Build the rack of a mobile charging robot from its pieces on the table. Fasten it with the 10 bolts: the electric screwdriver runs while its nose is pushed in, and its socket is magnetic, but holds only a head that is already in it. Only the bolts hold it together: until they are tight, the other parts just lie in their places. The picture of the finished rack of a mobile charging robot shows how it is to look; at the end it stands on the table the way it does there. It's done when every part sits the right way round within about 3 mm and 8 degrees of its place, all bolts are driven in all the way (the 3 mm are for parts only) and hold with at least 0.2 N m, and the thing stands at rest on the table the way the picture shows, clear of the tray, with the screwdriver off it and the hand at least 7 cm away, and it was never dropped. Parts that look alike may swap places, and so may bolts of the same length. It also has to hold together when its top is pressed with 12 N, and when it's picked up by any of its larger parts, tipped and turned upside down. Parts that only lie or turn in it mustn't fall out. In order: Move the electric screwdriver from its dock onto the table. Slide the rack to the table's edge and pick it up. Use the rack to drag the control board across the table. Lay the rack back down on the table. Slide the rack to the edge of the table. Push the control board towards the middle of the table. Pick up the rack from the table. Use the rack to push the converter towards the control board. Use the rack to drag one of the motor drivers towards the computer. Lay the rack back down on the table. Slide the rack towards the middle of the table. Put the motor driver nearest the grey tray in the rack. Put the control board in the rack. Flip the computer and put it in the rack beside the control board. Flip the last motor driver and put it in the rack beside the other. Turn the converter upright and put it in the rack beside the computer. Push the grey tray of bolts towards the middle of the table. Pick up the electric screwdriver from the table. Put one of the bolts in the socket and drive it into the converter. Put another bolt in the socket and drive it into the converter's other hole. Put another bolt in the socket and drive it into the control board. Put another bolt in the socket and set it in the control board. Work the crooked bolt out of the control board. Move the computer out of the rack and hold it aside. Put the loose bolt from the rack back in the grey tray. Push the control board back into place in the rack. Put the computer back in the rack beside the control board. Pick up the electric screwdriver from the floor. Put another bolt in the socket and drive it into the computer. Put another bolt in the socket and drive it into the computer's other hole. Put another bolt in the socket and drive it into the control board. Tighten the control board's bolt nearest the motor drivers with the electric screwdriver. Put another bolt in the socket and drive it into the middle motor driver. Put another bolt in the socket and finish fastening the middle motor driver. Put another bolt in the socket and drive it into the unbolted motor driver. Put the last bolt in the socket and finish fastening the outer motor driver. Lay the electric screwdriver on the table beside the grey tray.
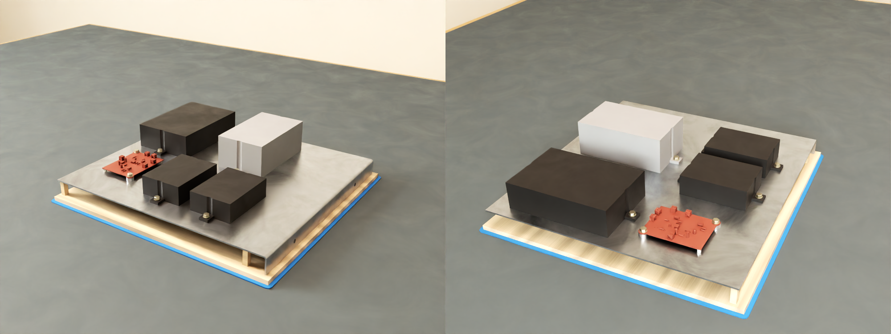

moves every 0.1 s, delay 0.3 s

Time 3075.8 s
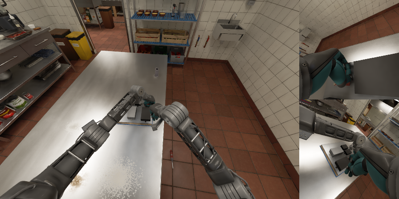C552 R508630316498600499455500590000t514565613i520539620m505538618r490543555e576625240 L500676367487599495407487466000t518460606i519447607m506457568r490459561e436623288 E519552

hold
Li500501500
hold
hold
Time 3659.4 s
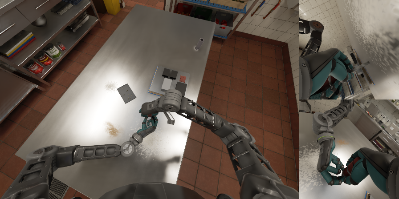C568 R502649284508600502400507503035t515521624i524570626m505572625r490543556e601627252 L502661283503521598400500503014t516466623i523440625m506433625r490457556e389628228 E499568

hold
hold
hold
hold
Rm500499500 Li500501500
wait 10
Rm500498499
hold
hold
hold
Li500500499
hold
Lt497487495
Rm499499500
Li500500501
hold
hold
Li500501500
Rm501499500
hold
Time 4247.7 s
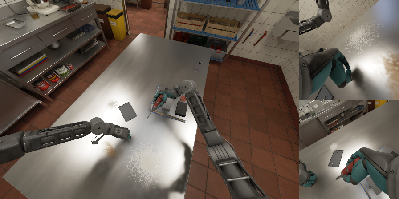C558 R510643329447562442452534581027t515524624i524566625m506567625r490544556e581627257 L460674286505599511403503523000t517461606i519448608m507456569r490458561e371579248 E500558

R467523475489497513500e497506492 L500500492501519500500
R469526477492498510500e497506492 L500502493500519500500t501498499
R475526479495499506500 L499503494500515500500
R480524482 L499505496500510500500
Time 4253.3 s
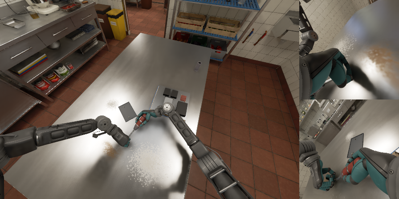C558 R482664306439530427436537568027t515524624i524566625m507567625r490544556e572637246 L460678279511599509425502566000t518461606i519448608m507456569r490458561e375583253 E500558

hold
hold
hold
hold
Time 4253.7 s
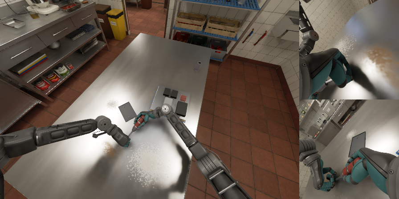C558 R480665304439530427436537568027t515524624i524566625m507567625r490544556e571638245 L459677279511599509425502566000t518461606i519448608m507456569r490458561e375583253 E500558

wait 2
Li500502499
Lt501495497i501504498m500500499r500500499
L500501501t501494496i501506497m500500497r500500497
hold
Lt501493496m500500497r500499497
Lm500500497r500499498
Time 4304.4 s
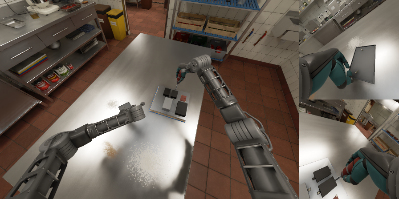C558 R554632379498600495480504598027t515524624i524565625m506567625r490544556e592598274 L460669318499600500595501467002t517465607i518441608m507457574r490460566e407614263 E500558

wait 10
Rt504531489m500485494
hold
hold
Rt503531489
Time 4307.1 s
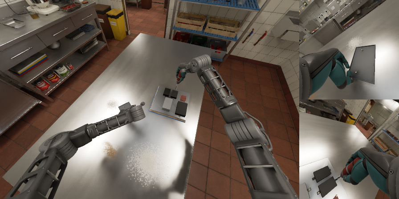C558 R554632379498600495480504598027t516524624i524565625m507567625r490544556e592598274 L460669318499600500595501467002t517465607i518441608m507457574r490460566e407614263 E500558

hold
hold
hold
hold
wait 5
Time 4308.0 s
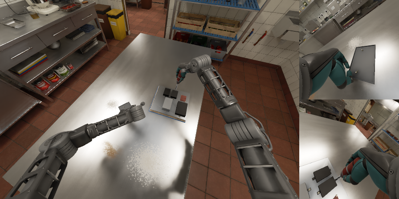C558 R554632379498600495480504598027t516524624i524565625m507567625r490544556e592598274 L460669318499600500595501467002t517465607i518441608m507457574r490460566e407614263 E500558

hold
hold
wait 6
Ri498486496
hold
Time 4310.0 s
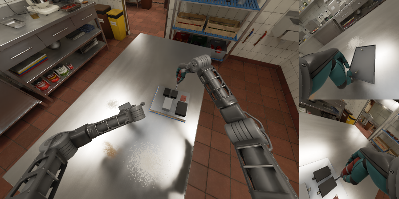C558 R554632379498600495480504598027t516524624i524566625m507567625r490544556e592598274 L460669318499600500595501467002t517465607i518441608m507457574r490460566e407614263 E500558

hold
Rm499485494
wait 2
R500500501
R500503501500500499500
R500507501
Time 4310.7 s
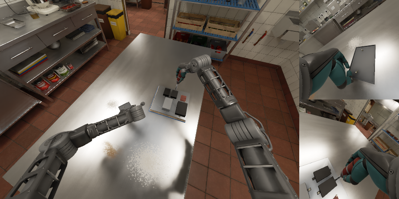C558 R554632379498600495480504598027t516524624i524566625m506567625r490544556e592598274 L460669318499600500595501467002t517465607i518441608m507457574r490460566e407614263 E500558

R500509500
R500508499i498486495
R500504499
hold
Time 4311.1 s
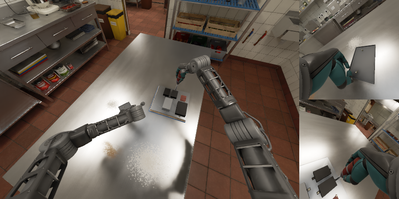C558 R554633379498600495480505598027t516524624i524566625m506567625r490544556e591598274 L460669318499600500595501467002t517465607i518441608m507457574r490460566e407614263 E500558

hold
hold
hold
hold
hold
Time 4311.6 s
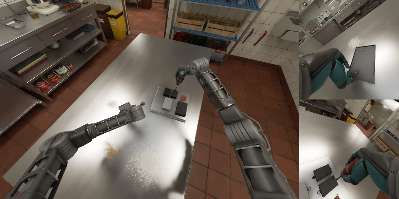C558 R554636379498600495480505598027t515524624i524565625m506567625r490544556e591599274 L460669318499600500595501467002t517465607i518441608m507457574r490460566e407614263 E500558

hold
R500500501
R500501501
R500502500
R500502500
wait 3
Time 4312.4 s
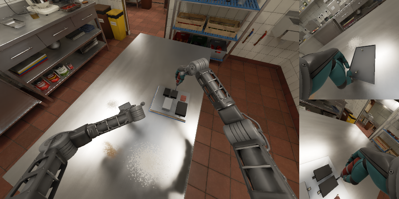C558 R554637379498600495480505598027t515524624i524565625m506567625r490544556e591599274 L460669318499600500595501467002t517465607i518441608m507457574r490460566e407614263 E500558

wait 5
R500500501
R500501501
R500501500
hold
hold
hold
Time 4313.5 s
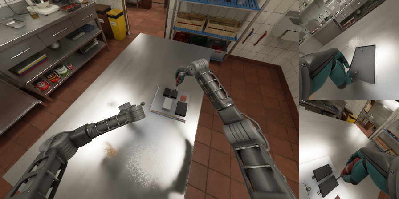C558 R554637379498600495480505598027t515524624i524565625m506567625r490544556e591600274 L460669318499600500595501467002t517465607i518441608m507457574r490460566e407614263 E500558

hold
Rt503531489
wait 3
R500499501
R500501501
R500503500
R500504500
R501505500
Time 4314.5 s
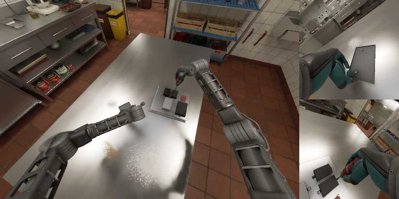C558 R554638379498600495480505598027t515524624i524565625m506567625r490544556e591600274 L460669318499600500595501467002t517465607i518441608m507457574r490460566e407614263 E500558

R500506499
hold
R500505499
R501505499
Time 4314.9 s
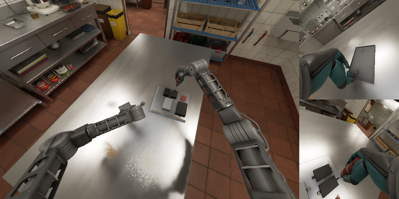C558 R554638379498600495480504598027t515524624i524565625m506567625r490544556e591600273 L460669318499600500595501467002t517465607i518441608m507457574r490460566e407614263 E500558

R501506499
hold
R500506499
R500506499
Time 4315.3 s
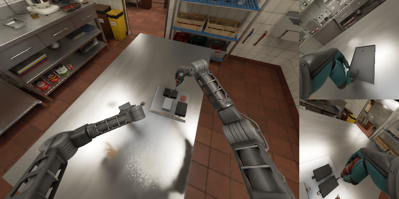C558 R554639379498600495480504598027t515524624i524565625m506566625r490544556e591600273 L460669318499600500595501467002t517465607i518441608m507457574r490460566e407614263 E500558

hold
R500506498
hold
hold
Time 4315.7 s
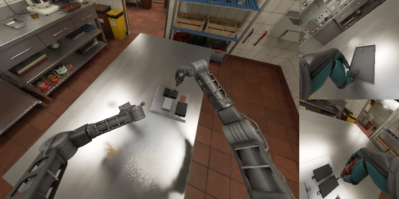C558 R554639379498600495480504598027t515524624i524565625m506566625r490544556e590600273 L460669318499600500595501467002t517465607i518441608m507457574r490460566e407614263 E500558

R501507499
hold
hold
hold
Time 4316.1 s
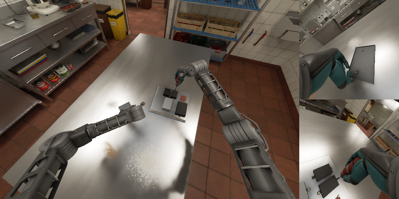C558 R554639379498600495480504598027t515524624i524565625m506566625r490544556e591600273 L460669318499600500595501467002t517465607i518441608m507457574r490460566e407614263 E500558

hold
hold
R500506499
R500507499
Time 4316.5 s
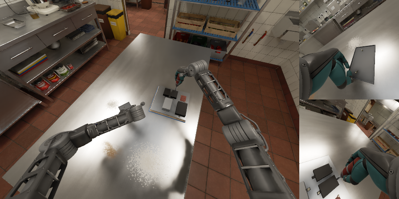C558 R554639379498600495480504598027t515524624i524565625m506566625r490544556e590601273 L460669318499600501595501467002t517465607i518441608m507457574r490460566e407614263 E500558

hold
hold
hold
hold
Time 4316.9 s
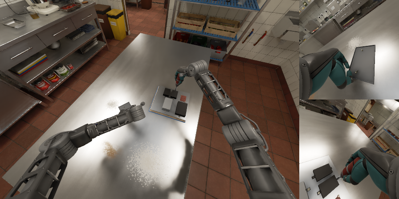C558 R554640379498600495480504598027t515524624i524565625m506566625r490544556e590601273 L460669318499600500595501467002t517465607i518441608m507457574r490460566e407614263 E500558

hold
R500506498
R500507498
hold
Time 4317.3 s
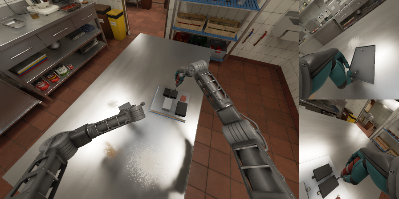C558 R554640379498600495480505598027t515524624i524565625m506566625r490544556e590601273 L460669318499600500595501467002t517465607i518441608m507457574r490460566e407614263 E500558

hold
Rt504531489
hold
hold
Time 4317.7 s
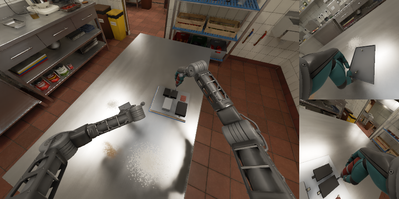C558 R554640379498600495480504598027t515524624i524565625m506566625r490544556e590601273 L460669318499600501595501467002t517465607i518441608m507457574r490460566e407614263 E500558

Rt510532489i497489497
Rt512532489i497490497
Re475526496
Rt505532489i498487496
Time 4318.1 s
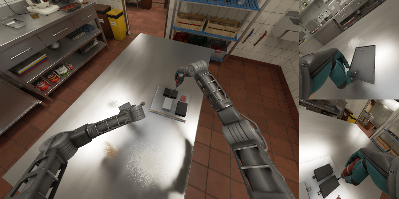C558 R553640379498600495479504598026t509523623i525563624m507567625r490544556e590601273 L460669318499600500595501467002t517465607i518441608m507457574r490460566e407614263 E500558

Rt502532489m499487495
Rt502522494i499491497m500491497
R501503498500501499500t506505500i499499500m500496499
R501500498500501498500t508499500i499504500m500500499
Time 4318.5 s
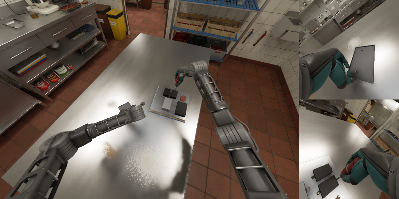C558 R554640379498600495480504598027t517523624i524565625m506566625r490544556e584606272 L460669318499600500595501467002t517465607i518441608m507457574r490460566e406614263 E500558

R499498497t503497500i499504500m500503500
R499497497499500498500t502497500i500504500
hold
Ri500501500
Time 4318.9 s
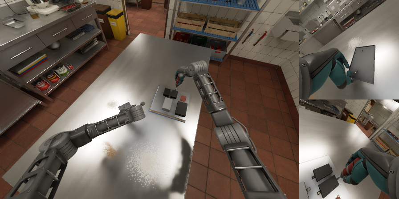C558 R554639379499600496480504598030t516522624i524566625m506567625r490544556e584607272 L460669318499600501595501467002t517465607i518441608m507457574r490460566e407614263 E500558

R500503500t500501500i500502500m500501500r500499502
R499506500t499501500
Ri500501500m500501500r500499502
hold
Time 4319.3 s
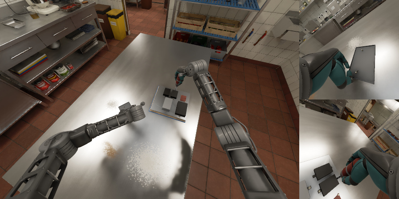C558 R554638378501600495480505598036t518519624i524569625m507570625r490544556e584606273 L460669318499600500595501467002t517465607i518441608m507457574r490460566e407614263 E500558

Rt498500500i500498500m500497500r500498506
Ri500496500m500495500r500498508
Ri500496500m500495500
Ri500496500m500499500
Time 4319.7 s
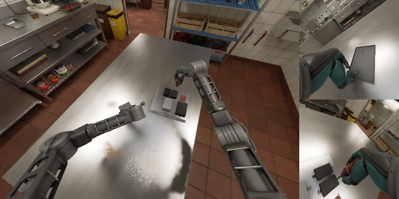C558 R553639379501600495480505598036t517520624i524571625m507571625r490542558e584607272 L460669318499600501595501467002t517465607i518441608m507457574r490460566e407614263 E500558

Ri500496500
Rt500502500i500499500m500498499
Rt501514497i499495498m499492497r500500499
Rt502525494i498489497m499487495r500500497
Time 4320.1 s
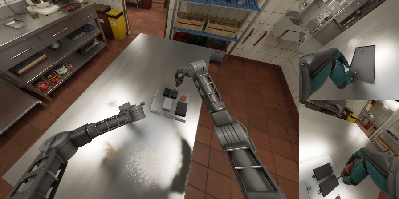C558 R553639379501600495480505598033t515520624i524567625m507568626r490540566e584607272 L460669318499600500595501467002t517465607i518441608m507457574r490460566e407614263 E500558

Rt503530490i498485495m499484493
Rr500500497
Rt502530490i498485495m500483493r500500497
hold
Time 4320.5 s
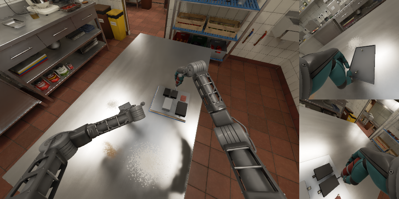C558 R553639379501600495480505598028t515523624i523565625m506567625r490540564e584607272 L460669318499600500595501467002t517465607i518441608m507457574r490460566e407614263 E500558

Rr500500497
hold
Rr500501497
hold
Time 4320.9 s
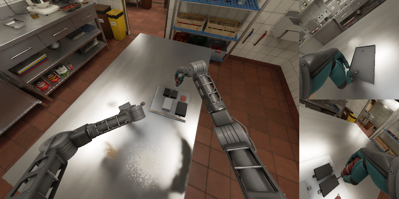C558 R553639379501600495480505598027t515523624i524565625m507566625r490540561e584607272 L460669318499600500595501467002t517465607i518441608m507457574r490460566e407614263 E500558

Rr500501498
R500501499r500501498
R500497499
R500494499r500501499
R500490500
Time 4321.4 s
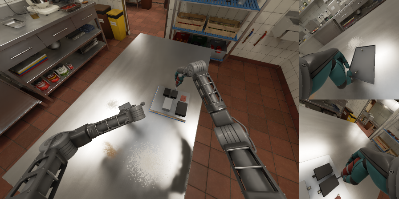C558 R553639379501600495480505598027t515523624i524565625m507566625r490542557e584607272 L460669318499600500595501467002t517465607i518441608m507457574r490460566e407614263 E500558

R501487501
R501486501
R500487501
R499482500
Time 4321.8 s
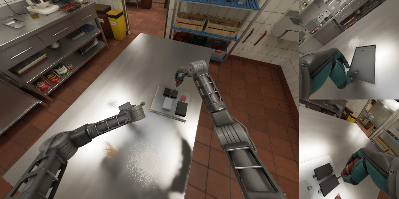C558 R553638378501600495480505598027t515523624i524565625m507567625r490543556e584606273 L460669318499600500595501467002t517465607i518441608m507457574r490460566e407614263 E500558

R499478501
R500475501m499483493
R500480501
R500488500
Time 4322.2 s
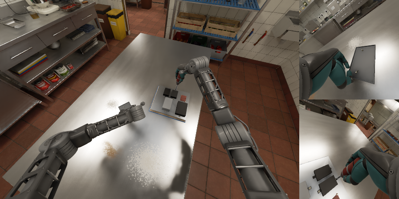C558 R553633378501600495480505598027t515523624i524565625m507566625r490543556e584604274 L460669318499600500595501467002t517465607i518441608m507457574r490460566e407614263 E500558

R500495500
hold
Rt503530490
hold
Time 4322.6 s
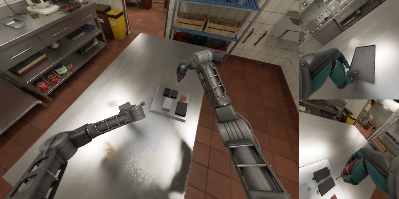C558 R553625379501600495480505598027t515523624i524565625m507566625r490543556e584601275 L460669318499600500595501467002t517465607i518441608m507457574r490460566e407614263 E500558

hold
hold
hold
hold
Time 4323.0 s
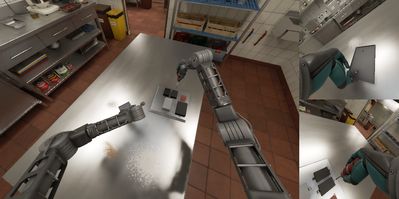C558 R553625378501600495480505598027t516523624i524565625m507566625r490543556e584601275 L460669318499600500595501467002t517465607i518441608m507457574r490460566e407614263 E500558

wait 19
Rm498484494
hold
hold
hold
Rt502530490
hold
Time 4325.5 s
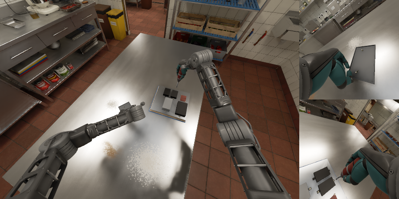C558 R553625378501600495480505598027t516523624i524565625m505566626r490543556e584601275 L460669318499600500595501467002t517465607i518441608m507457574r490460566e407614263 E500558

hold
hold
hold
Rt501530490
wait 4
